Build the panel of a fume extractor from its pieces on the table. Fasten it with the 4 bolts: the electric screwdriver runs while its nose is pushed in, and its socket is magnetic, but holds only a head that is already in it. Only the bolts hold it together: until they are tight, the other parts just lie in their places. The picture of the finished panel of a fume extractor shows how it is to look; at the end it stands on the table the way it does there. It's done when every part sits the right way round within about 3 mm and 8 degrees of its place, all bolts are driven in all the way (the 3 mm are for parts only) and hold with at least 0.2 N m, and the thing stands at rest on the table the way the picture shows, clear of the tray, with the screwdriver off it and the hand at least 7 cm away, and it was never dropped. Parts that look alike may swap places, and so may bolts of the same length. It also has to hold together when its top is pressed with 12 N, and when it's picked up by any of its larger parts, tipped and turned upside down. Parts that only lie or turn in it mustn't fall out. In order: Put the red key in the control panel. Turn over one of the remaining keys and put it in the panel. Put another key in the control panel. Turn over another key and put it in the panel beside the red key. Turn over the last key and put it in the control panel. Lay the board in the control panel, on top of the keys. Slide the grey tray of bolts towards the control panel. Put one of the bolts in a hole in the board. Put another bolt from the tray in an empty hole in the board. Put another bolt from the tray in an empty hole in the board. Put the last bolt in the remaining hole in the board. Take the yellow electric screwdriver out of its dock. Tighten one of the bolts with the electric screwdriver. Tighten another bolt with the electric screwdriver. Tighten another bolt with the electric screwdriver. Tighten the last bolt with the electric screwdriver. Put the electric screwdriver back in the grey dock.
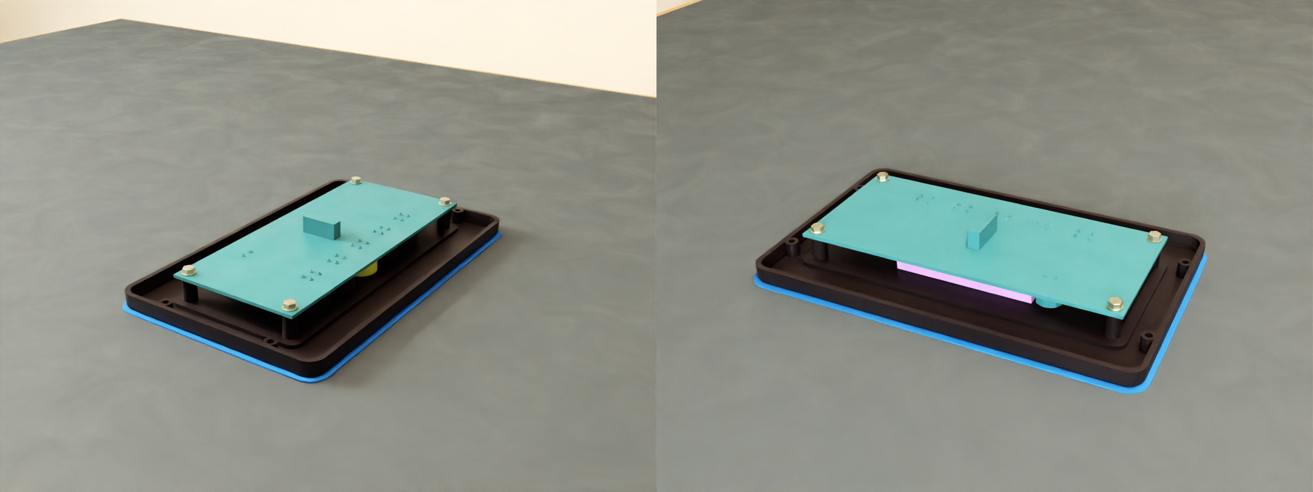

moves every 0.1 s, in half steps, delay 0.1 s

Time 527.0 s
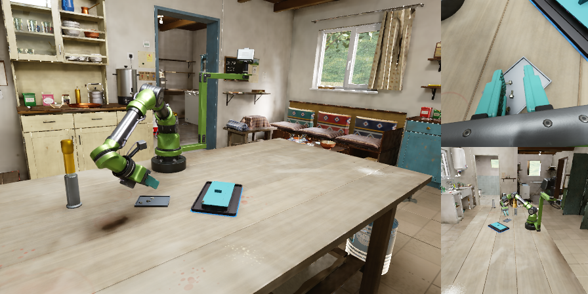C515 R445589464544561566583500445027e438515491

R489526504509518492500
R495526503505510497500
R498520502
R498514500500500500500
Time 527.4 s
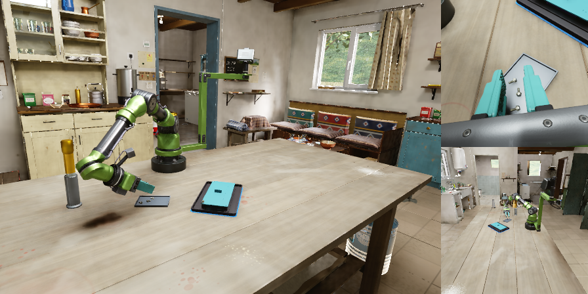C515 R442594465556553563574501433027e433520489

hold
R500502500
hold
hold
hold
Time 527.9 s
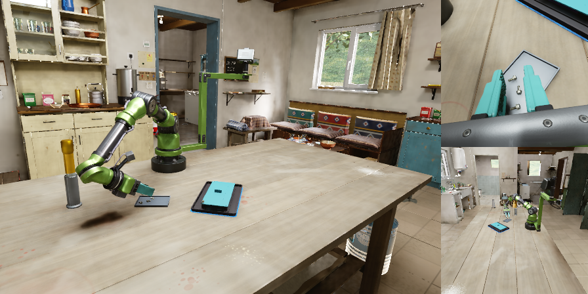C515 R442596465556553563574501433027e433521489

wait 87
R500502500500500500497
R500506500500500500507
R498512498500500500490
R498518498
R498522498
